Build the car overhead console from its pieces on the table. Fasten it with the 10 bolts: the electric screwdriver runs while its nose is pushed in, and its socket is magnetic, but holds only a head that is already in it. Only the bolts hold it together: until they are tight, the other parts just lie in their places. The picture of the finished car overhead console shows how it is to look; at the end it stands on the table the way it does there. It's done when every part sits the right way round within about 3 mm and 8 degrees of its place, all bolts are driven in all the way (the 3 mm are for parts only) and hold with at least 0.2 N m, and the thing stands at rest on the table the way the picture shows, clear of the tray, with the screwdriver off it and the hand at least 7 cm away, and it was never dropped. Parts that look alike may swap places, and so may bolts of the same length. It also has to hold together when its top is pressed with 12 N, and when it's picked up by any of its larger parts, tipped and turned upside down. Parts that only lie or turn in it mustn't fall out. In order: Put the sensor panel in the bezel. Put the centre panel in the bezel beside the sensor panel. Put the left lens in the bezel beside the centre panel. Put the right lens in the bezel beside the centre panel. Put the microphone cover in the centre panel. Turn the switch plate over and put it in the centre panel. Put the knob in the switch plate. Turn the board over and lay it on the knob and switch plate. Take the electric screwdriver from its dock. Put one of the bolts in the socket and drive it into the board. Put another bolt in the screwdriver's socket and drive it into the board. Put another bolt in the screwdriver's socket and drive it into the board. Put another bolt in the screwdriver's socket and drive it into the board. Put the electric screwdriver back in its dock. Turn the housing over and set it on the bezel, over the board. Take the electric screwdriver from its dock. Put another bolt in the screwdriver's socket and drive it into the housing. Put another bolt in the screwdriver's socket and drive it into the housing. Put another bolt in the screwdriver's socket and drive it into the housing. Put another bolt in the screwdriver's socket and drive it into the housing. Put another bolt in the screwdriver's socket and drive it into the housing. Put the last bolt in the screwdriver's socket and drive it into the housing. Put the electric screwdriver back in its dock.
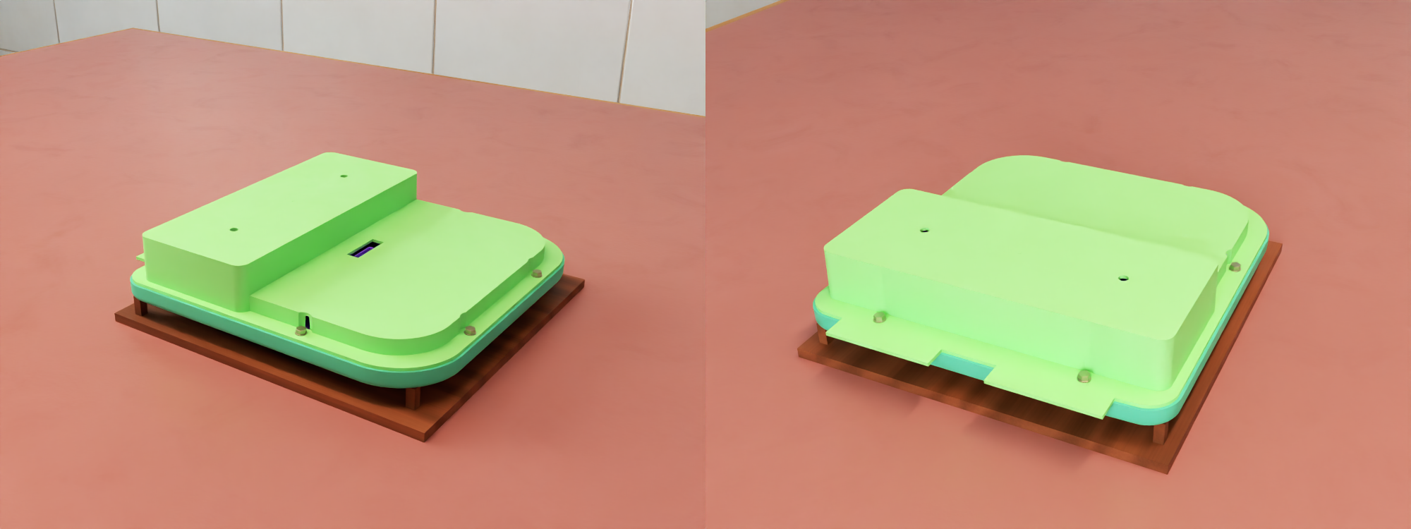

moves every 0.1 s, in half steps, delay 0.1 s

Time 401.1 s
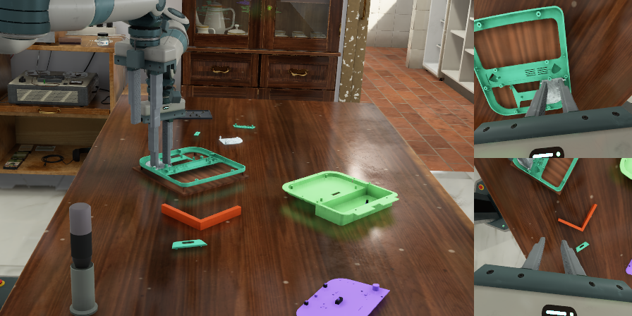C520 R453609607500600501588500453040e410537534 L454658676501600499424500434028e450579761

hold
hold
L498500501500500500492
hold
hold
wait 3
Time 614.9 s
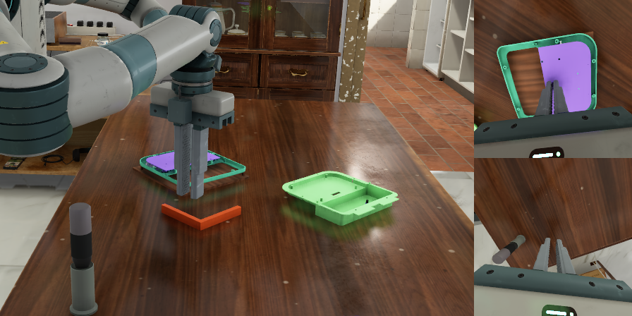C520 R484608508500600501588500452015e441552435 L474655679502600498435502576005e425558744

hold
L498500501500500500500
hold
hold
hold
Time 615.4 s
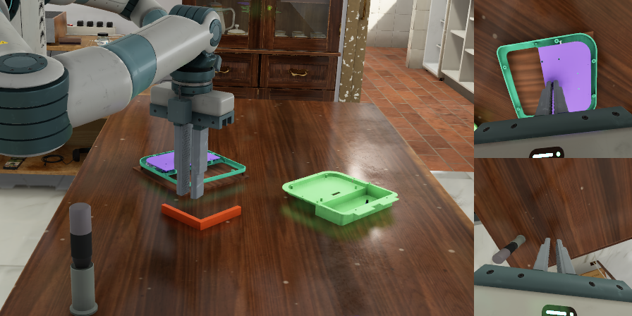C520 R484608508500600501588500452015e441552435 L474656679502600498435503576005e425558744

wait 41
L501498502
hold
hold
hold
hold
hold
hold
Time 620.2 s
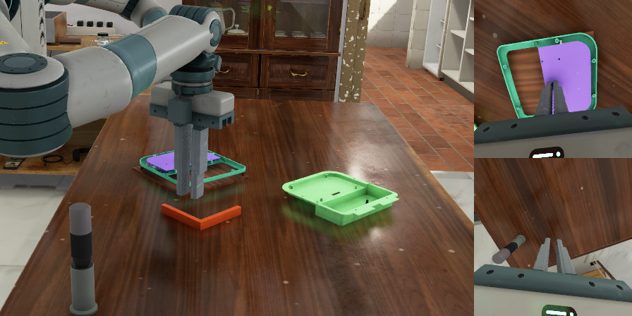C520 R484608508500600501588500452015e441552435 L474656679502600498434503575005e425558744

hold
hold
hold
hold
hold
hold
hold
hold
hold
hold
hold
hold
hold
hold
hold
hold
hold
hold
hold
L500500500500502500500
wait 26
L500498500500504500500
hold
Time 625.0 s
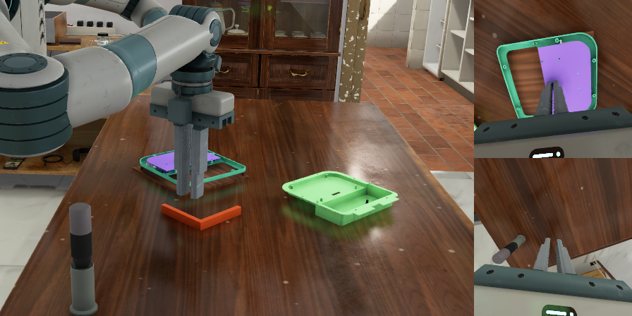C520 R484608508500600501588500452015e441552435 L474656679501600498434502576005e426558744

hold
hold
hold
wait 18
L498498499499500498514
L498498499499500498508
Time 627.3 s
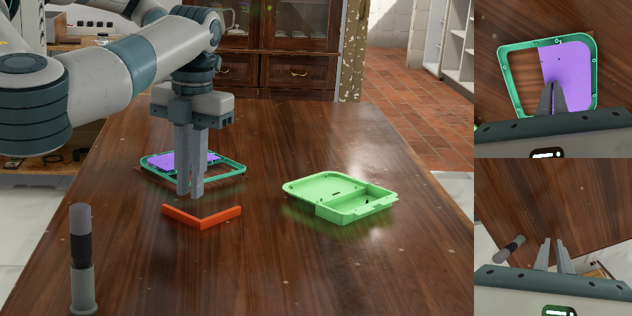C520 R484608508500600501588500452015e441552435 L474656679501600498435502576005e426558744

hold
L498500501
hold
L498490501
L496474499
L496462499
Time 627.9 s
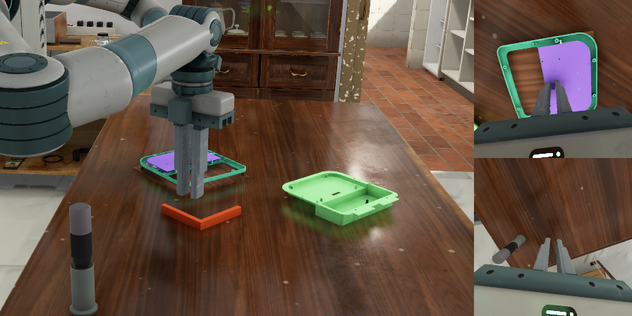C520 R485608508500600501588500452015e441552435 L474655679502600498435503576013e425558744

L498456499
L500466500
L498478501
L498492501
hold
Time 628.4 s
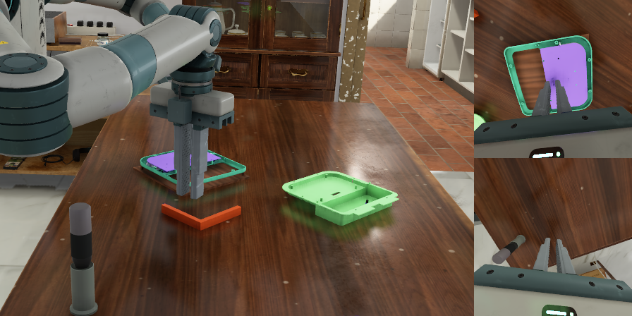C520 R484608508500600501588500452015e441552435 L474649679502600498435503576013e424555745

hold
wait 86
R495498495500502500510 L498492501
R490498478500506500500 L496474501
R483494453500514500526e456478475 L498448501501496502500
R475490424500522500500 L505416495501478502500
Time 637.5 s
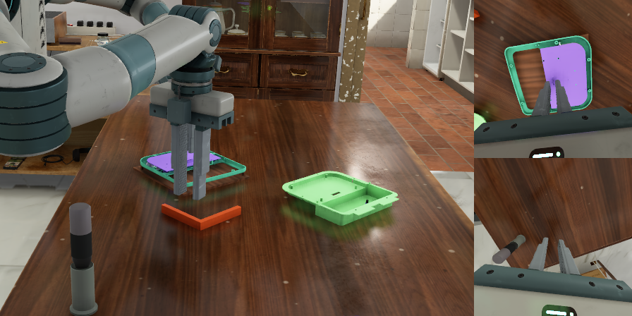C520 R484608507500600501587500451025e440552435 L474648679502600498435503576013e424555746

R468486401500530500500 L511392487501456502500e518460499
R461484384500534500500e387452453 L517376479501426504500
R459482376500536500500 L522372475503408503500
R457480377500538500500 L527374472503400503500
R456482379500538500500 L526388474503406503500
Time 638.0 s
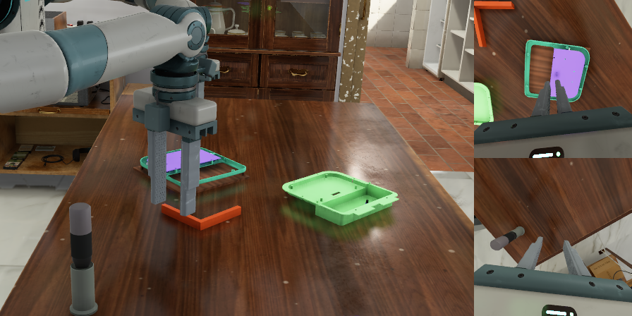C520 R478606487500600501576501435052e420543425 L477627676501600499413501549013e427547746

R456482381498536501500 L521410480501424504500
R461484384498534501500 L513436486501444502500
R469486403498528501500 L506464492501468502500
R476490428500522500500e443466497
R484494459 L500494500500496500500
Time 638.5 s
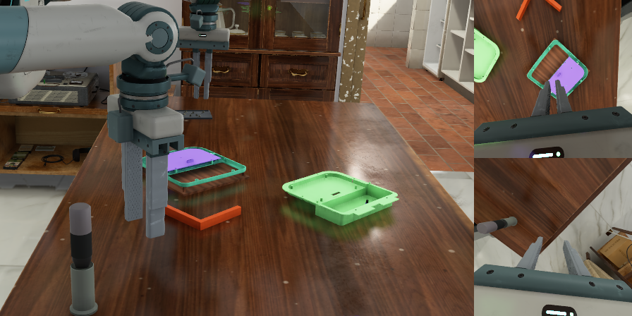C520 R471603463500600501557501418052e397533421 L481609672499600500400499500013e434542743

R493496481
R497498497498502499500
hold
hold
hold
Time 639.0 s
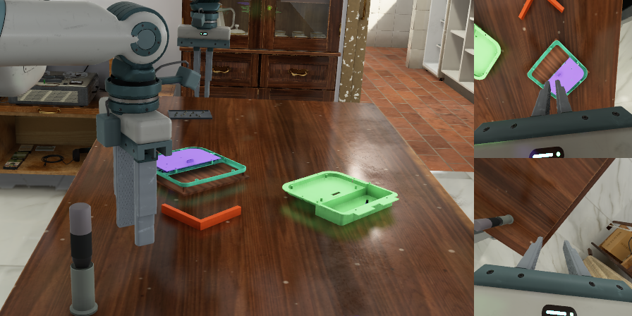C520 R469602458500600500552500415052e392530421 L481608672499600500400499498013e434541743

hold
B498503500
B494511500
R497496503 B487523500
B481535501
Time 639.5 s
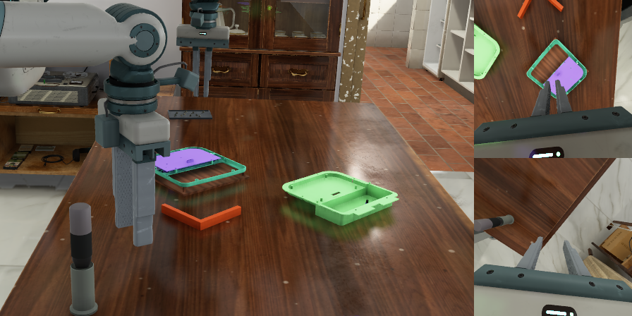C520 R468603459500600501552501415052e391530422 L480608674499600501400499498013e433541744

L493500510 B475545501
B471552501
R499498502500500500500 B469556501
R499500498 B469556501
B470554500
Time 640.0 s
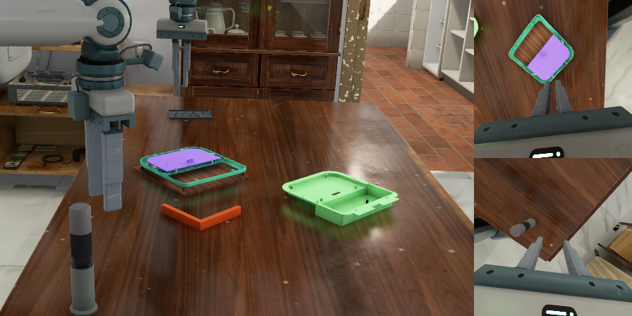C520 R453602486500600500552500415052e378530445 L464608700499600500400499498013e418541767

B472549500
B477542501
B482532501
B489520501
B495508500
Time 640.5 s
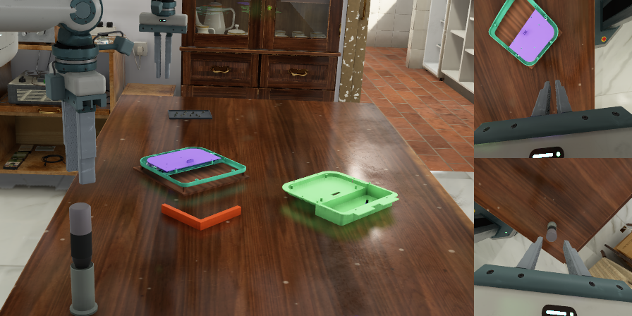C520 R439601508500600500552500415052e364530469 L450609722499600499400499498013e404541791

hold
hold
hold
hold
hold
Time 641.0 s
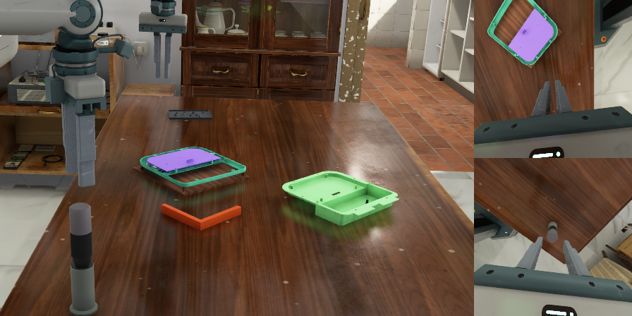C520 R440602507500600500552500415052e363530470 L451608721499600500400499498013e403541792

hold
hold
hold
hold
hold
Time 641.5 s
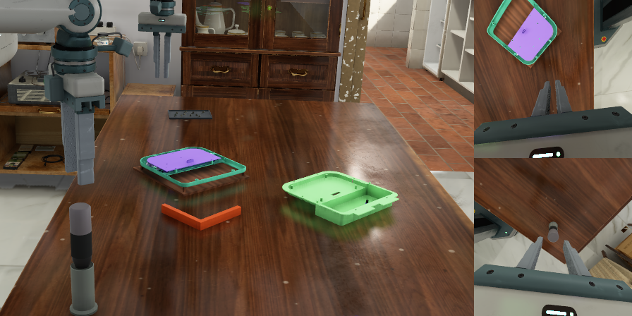C520 R439602507500600500552500415052e363530470 L450608722499600500400499498013e403541793

hold
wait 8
R498508501
R500520500
R500528500
R498528499
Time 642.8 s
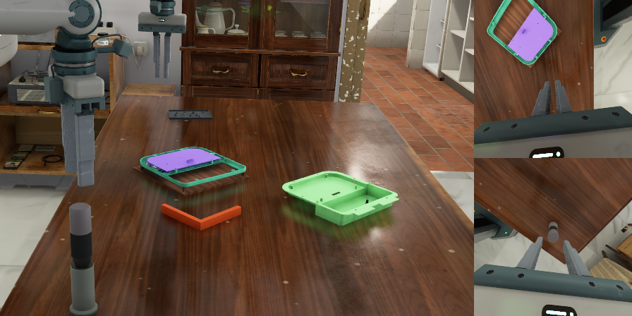C520 R439603507500600500552500415052e363530470 L450608722499600500400499498013e403541792

R498520499
R497514497
hold
R498504499
hold
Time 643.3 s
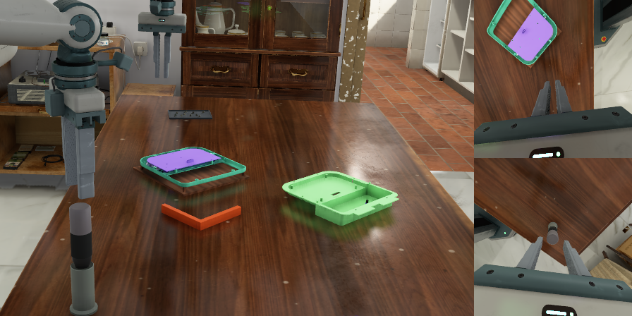C520 R439608507500600500552500415052e363531470 L450608722499600500400499498013e403541792

hold
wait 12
R498500501
R496510501
R497522503
R497538503
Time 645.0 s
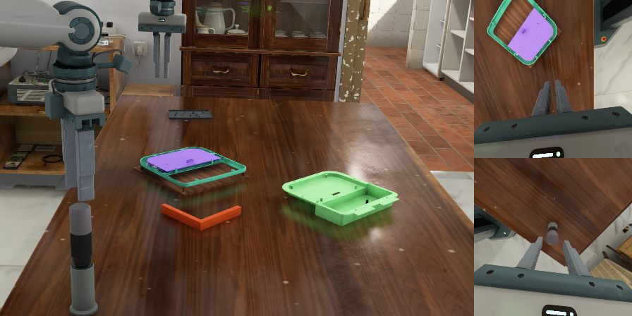C520 R439609507500600500552500415052e363531470 L450608722499600500400499498013e403541792

R497550503
R499560502
R497566503
R498570501
R498572501
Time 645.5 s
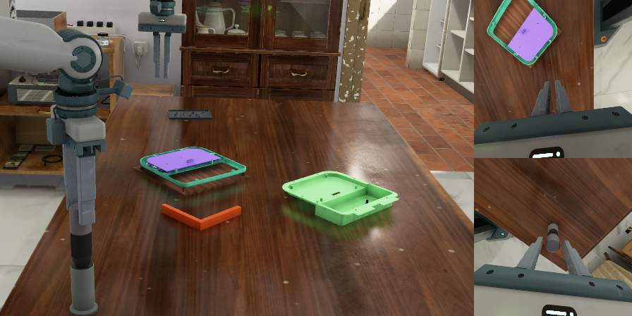C520 R439621507500600500552500415052e365532471 L450608722499600500400499498013e403541793

R500572500
R501572502
R498566501
R498558501
R498544501
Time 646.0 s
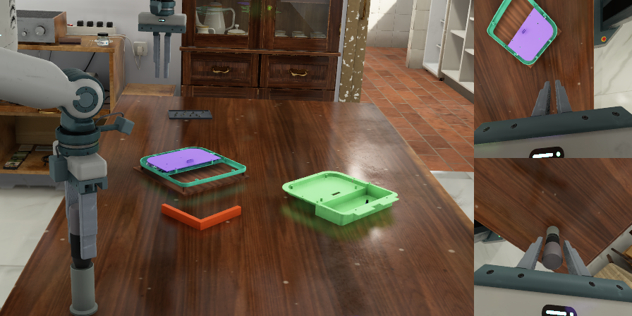C520 R439636507500600500552501415052e369536471 L450608722499600500400499498013e403541793

R498528501
R499514502
hold
hold
R498498501500500500460
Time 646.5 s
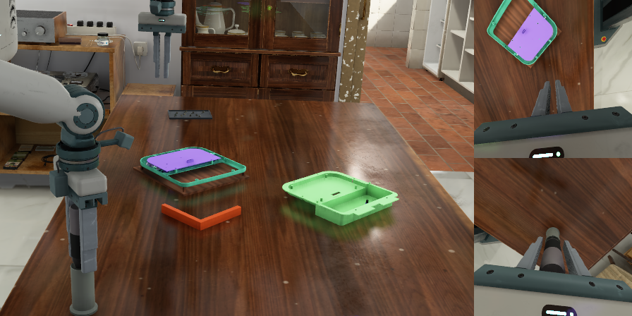C520 R439641507500600500552500415052e371538471 L450608722499600500400499498013e403541793

R498498501500500500460
R498498501500500500460
R500498500500500500490
R500498500500500500490
R500498500500500500490
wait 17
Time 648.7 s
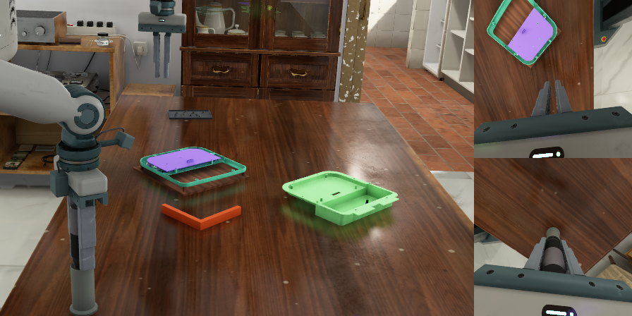C520 R439641507499600501552501415036e371538471 L450608722499600500400499498013e403541792

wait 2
R500490500
R499474498
R499448498
R496416499
R494396500
R493384498
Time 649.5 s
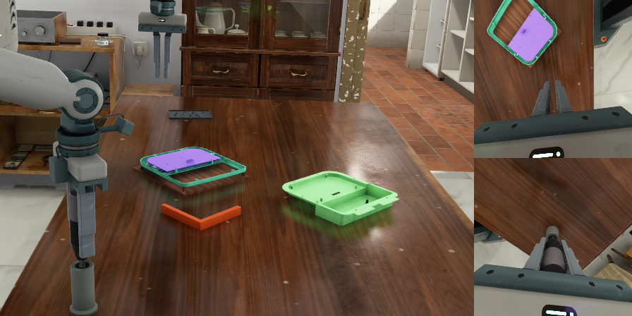C520 R440633507500600500552500415036e369536471 L450608722499600500400499498013e403541793

R493388498
R496406499
R497430503
R499460504
hold
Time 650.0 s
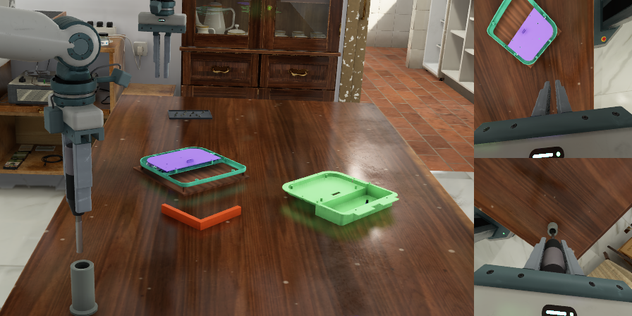C520 R439613507500600501552501415036e363530470 L450608722499600500400499498013e403541793

hold
hold
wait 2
B500503500
B500512500
R497494503 B501524500
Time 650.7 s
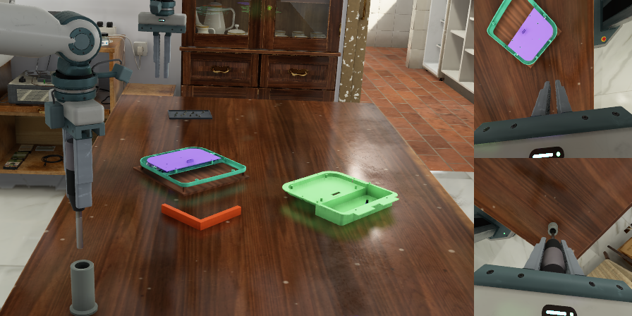C520 R439613507500600501552501415036e363530471 L450608722499600500400499498013e403541793

B502536500
B502546500
B502555500
B502562499
B502566499
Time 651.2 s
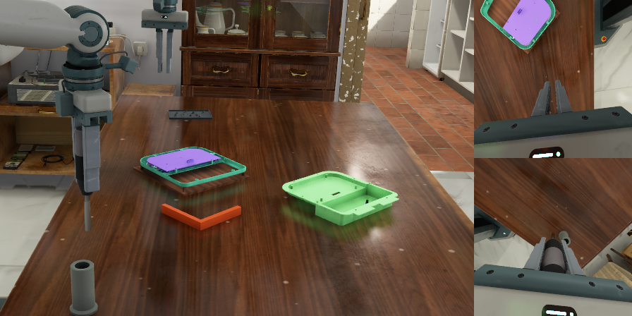C520 R439612527500600501552501415036e363530490 L450609742499600500400499498013e402541813

B502568499
B502567500
B503565500
B502560500
B502553500
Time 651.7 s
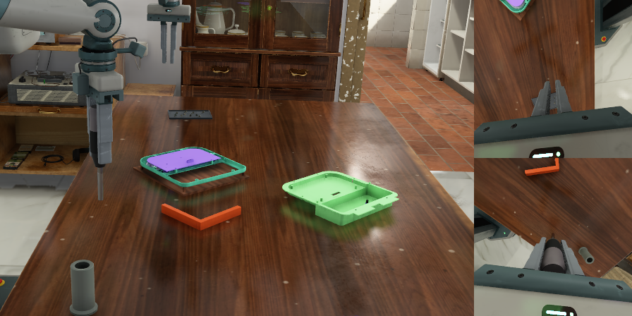C520 R438612561500600500552501415036e362530525 L450608776499600500400499498013e403541847

B501543500
B501532500
B501521500
hold
hold
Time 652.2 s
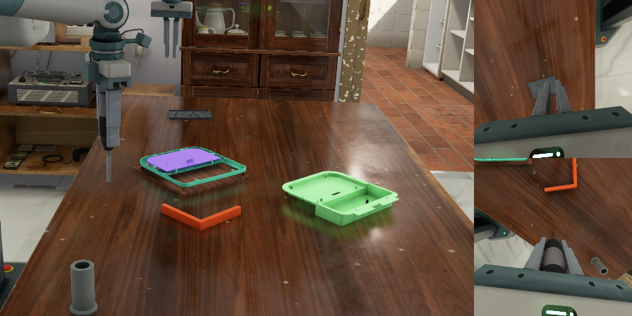C520 R438612582500600500552500415036e362530546 L450609798499600500400499498013e403541868

hold
hold
hold
hold
hold
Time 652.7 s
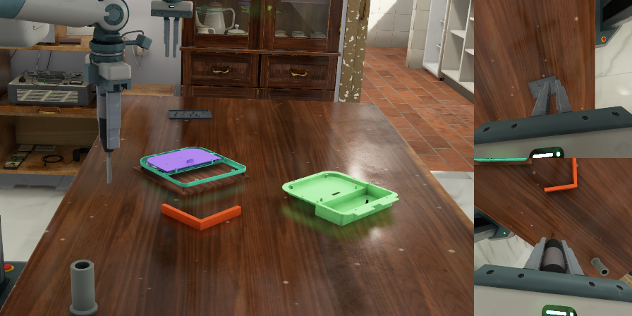C520 R438613582500600501552501415036e362530546 L450608797499600500400499498013e403541868

hold
hold
hold
hold
hold
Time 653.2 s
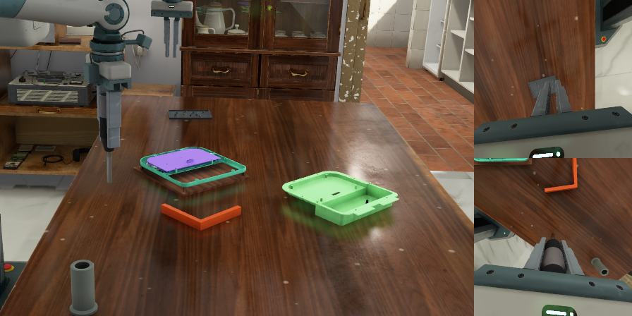C520 R438612582500600501552501415036e362530546 L450608797499600500400499498013e403541868

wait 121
R499496513500502500500 L499494504500496500500
R500498531502504501500 L498488509500488500500
R502500560507506502500 L502502520500468500503
R506502590509510504500 L506536538500442500500
R509504614511514503500 L511576553500416500494
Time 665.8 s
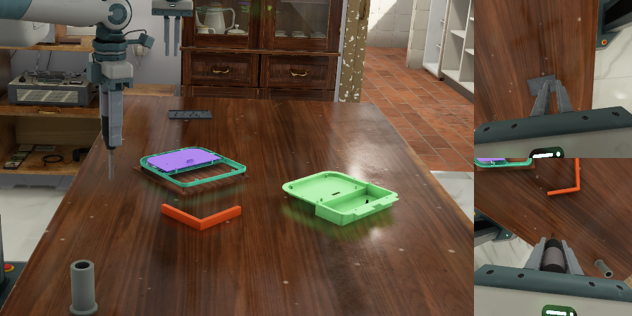C520 R438613587499600503550503413036e364532546 L450608799499600500401499488016e402541868

R511508630512516505500 L515602562499396498500
R512510634514516504500 L517614568501386498500
R514510633514516504500 L517618568501382498500e469534509
R516508631514516504500 L515620568501382498500
R518508632514516504500 L515620568501382498500
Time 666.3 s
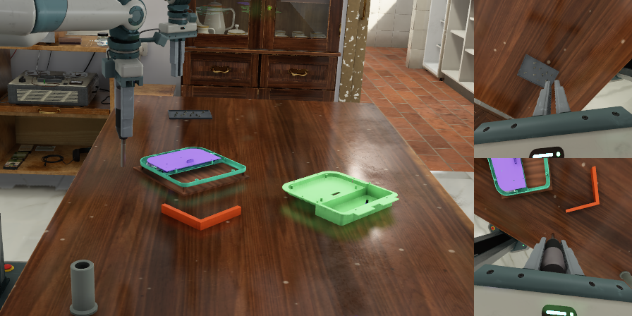C520 R441615613496599511540512409036e379541548 L454629811499600499436499423010e395548871

R517510634514516504500 L514616567501388498500
R517510636514516504500 L513608561501394498500
R517510636514516504500 L510592549501416498500
R517508634514516504500e597556552 L505572534501444498500
R516508633514516504500 L503550520499470498500e505516496
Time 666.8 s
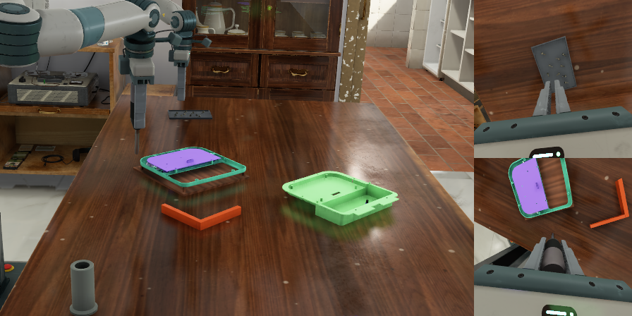C520 R445618641495598521528522407036e399554556 L457652824499600499505500400010e392555871

R516508633514516506500 L501530510
R516510633514516506500
R515512629514516506500 L499504502
R512510625514516506500
R512506623515516508500 L498500501
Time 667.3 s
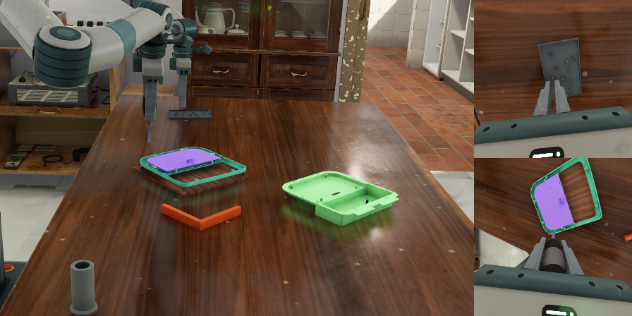C520 R448621669493595531516531406036e418565569 L457658826500600499514499401010e392558870

R513502621513514509500e568542579
R514502623513514509500 L498500499500498500500
R515504627512514507500
R514506631512516507500
R512506634512516507500
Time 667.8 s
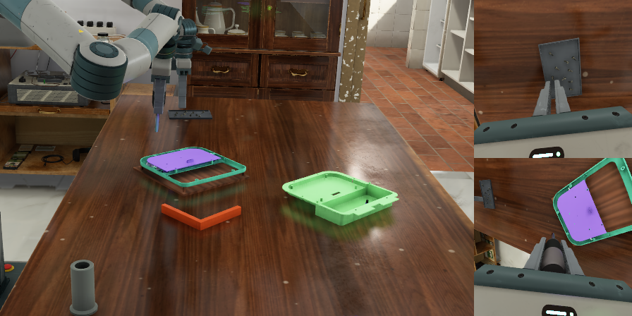C520 R451622695490591540504540409036e432575586 L457658826500600499515499401010e392557870

R512504634514516506500
R510508624512514507500e538538593
R507516606512512505500
R501524579507508504500
R496530551
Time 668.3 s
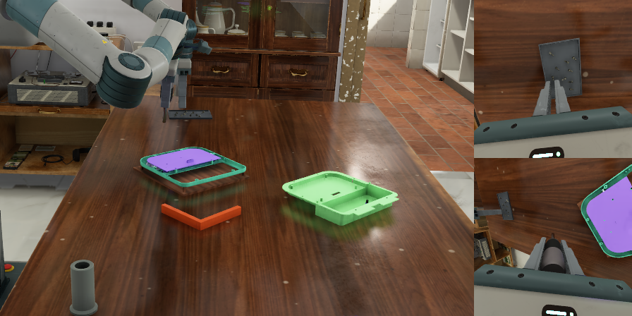C520 R454625721490587548493547412036e441584607 L457658826500600499515499401010e392557870

R495528526 L498496499
R495518512
R497508505
R497502503
hold
